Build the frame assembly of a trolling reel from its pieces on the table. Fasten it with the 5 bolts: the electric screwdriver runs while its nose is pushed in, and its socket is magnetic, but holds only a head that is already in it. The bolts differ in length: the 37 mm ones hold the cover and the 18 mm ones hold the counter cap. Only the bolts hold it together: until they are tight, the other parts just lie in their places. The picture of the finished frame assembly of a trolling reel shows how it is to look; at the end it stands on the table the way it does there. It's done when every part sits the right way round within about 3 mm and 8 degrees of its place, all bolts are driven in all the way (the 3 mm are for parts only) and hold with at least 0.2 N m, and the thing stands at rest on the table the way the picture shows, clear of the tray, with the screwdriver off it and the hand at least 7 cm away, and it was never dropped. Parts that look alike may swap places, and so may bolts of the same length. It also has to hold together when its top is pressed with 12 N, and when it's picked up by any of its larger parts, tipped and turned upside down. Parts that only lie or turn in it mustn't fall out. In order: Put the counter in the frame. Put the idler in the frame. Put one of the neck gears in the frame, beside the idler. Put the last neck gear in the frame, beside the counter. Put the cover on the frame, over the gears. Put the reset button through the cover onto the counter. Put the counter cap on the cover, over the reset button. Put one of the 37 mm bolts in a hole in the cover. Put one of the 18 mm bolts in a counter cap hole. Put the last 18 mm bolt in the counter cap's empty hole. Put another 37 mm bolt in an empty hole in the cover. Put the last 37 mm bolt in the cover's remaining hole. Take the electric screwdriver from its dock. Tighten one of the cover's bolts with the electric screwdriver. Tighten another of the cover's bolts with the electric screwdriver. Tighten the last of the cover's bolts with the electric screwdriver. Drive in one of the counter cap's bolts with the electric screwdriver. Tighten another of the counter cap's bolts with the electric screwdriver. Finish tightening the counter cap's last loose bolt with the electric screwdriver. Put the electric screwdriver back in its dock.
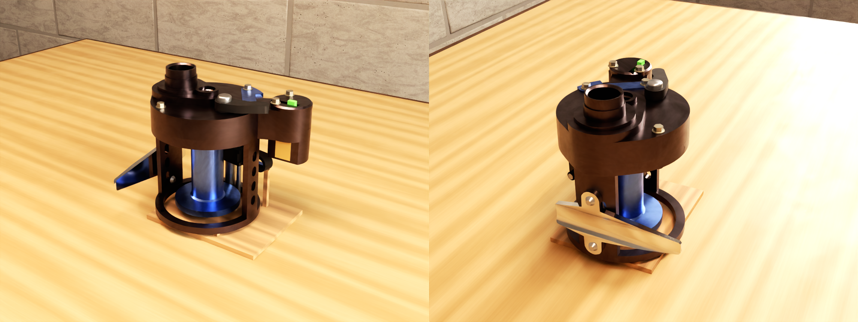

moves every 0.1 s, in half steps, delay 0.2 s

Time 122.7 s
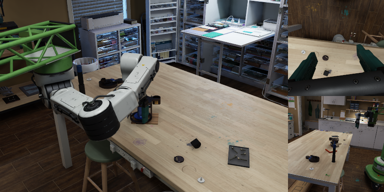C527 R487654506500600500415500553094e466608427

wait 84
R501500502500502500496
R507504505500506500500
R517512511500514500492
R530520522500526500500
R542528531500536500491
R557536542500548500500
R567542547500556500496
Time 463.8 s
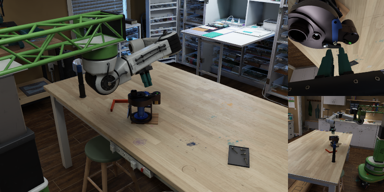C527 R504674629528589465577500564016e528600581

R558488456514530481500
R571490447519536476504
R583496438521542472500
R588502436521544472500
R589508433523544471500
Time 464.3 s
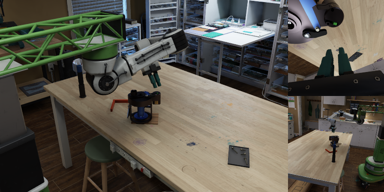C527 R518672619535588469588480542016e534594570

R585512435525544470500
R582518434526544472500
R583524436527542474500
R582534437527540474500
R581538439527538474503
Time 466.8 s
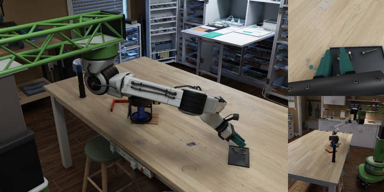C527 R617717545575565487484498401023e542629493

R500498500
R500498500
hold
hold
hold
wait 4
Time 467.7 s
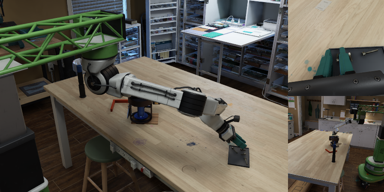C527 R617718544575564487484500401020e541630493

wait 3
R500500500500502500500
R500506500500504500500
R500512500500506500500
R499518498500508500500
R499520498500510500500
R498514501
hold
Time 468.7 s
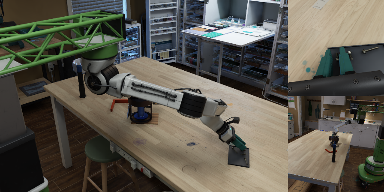C527 R617721544575564484479500402020e542633494

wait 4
R499502498
R501504497
hold
R500504500
hold
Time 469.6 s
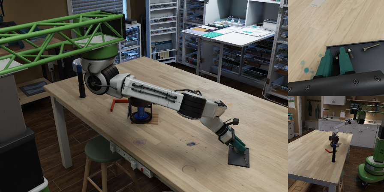C527 R617723544574564482477500403020e542635496

R500504500
hold
R500500500
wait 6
R498500501500500500480
hold
R500498500
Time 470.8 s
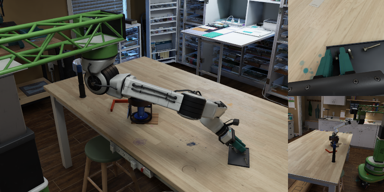C527 R617723544574564482477500403020e542635496

hold
R499498498
hold
hold
hold
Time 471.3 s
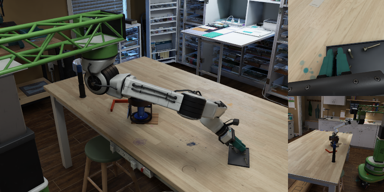C527 R617723544574564482477500403011e542635496

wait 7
R500500500
hold
hold
hold
hold
R500498500
R500492500
R498486501
R493478504496498502500
R486470512491492505500
R472460524485486510500
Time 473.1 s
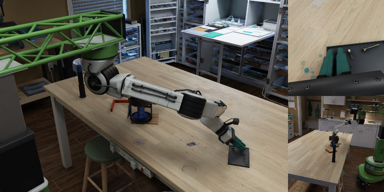C527 R617722544574564482477500403011e542634495

R458458535481480515500
R445456544474472519500
R437458551469464522500
R430458559467460523500e512432539
R426458564466458526500
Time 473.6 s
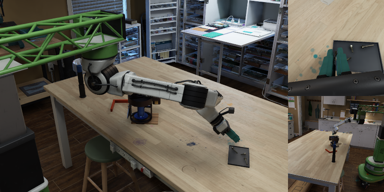C527 R609712551570569483493484402011e544623497

R423456563466458526500
R423460559468456525500
R423456559470454524500
R421456560471452525500
R419456565472452524500
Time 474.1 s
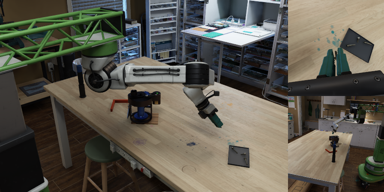C527 R589701567560578486534459416011e546607508

R420456567474452523500
R423456568474450523500
R425456567477450524500
R424454565479448523500
R423452563480448522500
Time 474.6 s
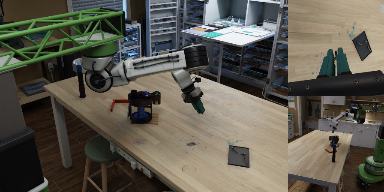C527 R569690583548587489574453451011e546595520

R423454563482448521500
R423456563482446521500
R423458563484444520500
R424460565486444519500
R422464566488444520500
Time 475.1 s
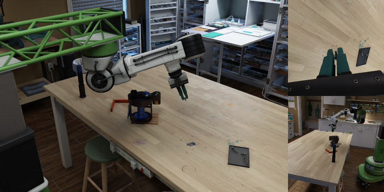C527 R549678600535594493594465500011e544588531

R416472567488442520500
R415482565490442519500
R417494564493442520500
R424510556494446517500
R435524547496454514500
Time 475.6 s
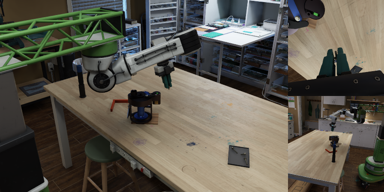C527 R528670617521598496585484550011e542587545

R451532536499466510500
R469532526500476509500
R481530515500486504500
R492526507
hold
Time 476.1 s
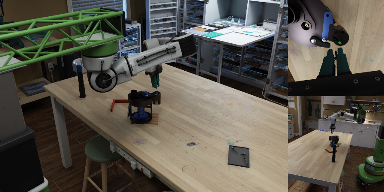C527 R513676628510599498562495579011e541596557

R500504500
hold
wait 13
R500502500
R498506501
R499510503
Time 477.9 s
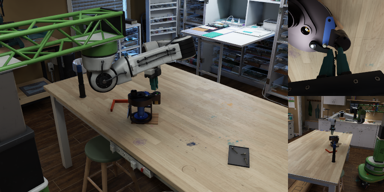C527 R512679629510600498560495580011e541598559

R497510504
R497510504499500503500
R496510502
R498510501
R498508501
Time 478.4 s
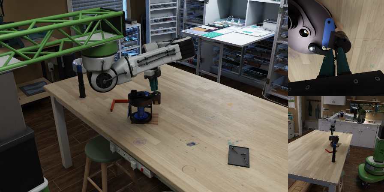C527 R511681630509600498560496580011e541600560

R498506501
R498506501
R500506500
R500504500
hold
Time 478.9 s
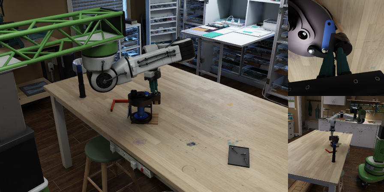C527 R511684630508600498560497580011e541601560

R502500499
hold
R504500498
R501500497498500496500
R499500498491500489500
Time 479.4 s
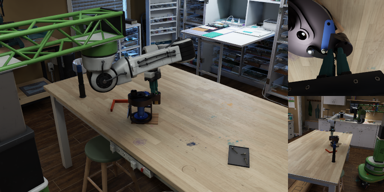C527 R511684630508600498560497580011e541602560

R498500501487498480500
R498502501484498475500
R496502502484500475500
R496502502483500477500
R496502502484500479500
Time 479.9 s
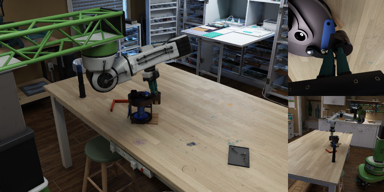C527 R511685630520597490559496581011e537599568

R496500502488500482500
R498500501492500486500
R500502500496500493500
hold
hold
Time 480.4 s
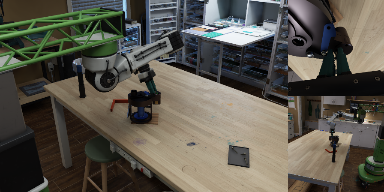C527 R511685631537591479558495581011e529597580

R498500501
hold
hold
hold
R500500500500500500514
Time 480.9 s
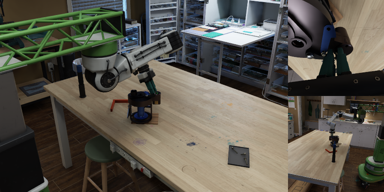C527 R511686631538590478558495581011e529597580

R500500500500500500505
hold
hold
R499498498
R499494498
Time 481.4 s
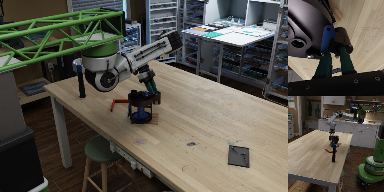C527 R511686631538590478558495581025e529597581

R496486502
R493472504
R490460503
R490456503
R491460505
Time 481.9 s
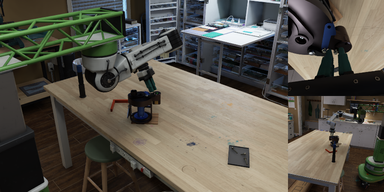C527 R510682631538590478558495581016e528596580

R495474503
hold
hold
hold
hold
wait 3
